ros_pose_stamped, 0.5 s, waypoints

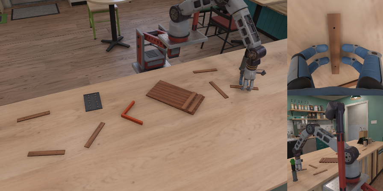R 943 133 2, 0 0 -100, 86 -51 0, 32, tips 18 -24 131, 18 24 131, -18 24 130, -18 -24 130. Base. Camera 1754 -883 928, -70 28 -66, 38 93 0
pose: {position: {x: 0.9427, y: 0.1326, z: 0.0021}, orientation: {x: 0.870, y: 0.493, z: 0.001, w: 0.001}}
gripper: {position: 0.0317}
thumb: {thumb_x: 0.0184, thumb_y: -0.0238, thumb_z: 0.1307}
index: {index_x: 0.0184, index_y: 0.0240, index_z: 0.1305}
middle: {middle_x: -0.0184, middle_y: 0.0239, middle_z: 0.1304}
ring: {ring_x: -0.0184, ring_y: -0.0241, ring_z: 0.1304}
base: {forward: 0.0000, left: 0.0000, turn_left: 0.000}

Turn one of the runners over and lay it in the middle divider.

pose: {position: {x: 0.9425, y: 0.1326, z: -0.0044}, orientation: {x: 0.870, y: 0.493, z: 0.001, w: 0.001}}
gripper: {position: 0.0311}
thumb: {thumb_x: 0.0184, thumb_y: -0.0236, thumb_z: 0.1309}
index: {index_x: 0.0184, index_y: 0.0236, index_z: 0.1309}
middle: {middle_x: -0.0184, middle_y: 0.0229, middle_z: 0.1304}
ring: {ring_x: -0.0184, ring_y: -0.0232, ring_z: 0.1304}
base: {forward: 0.0002, left: 0.0003, turn_left: 0.000}
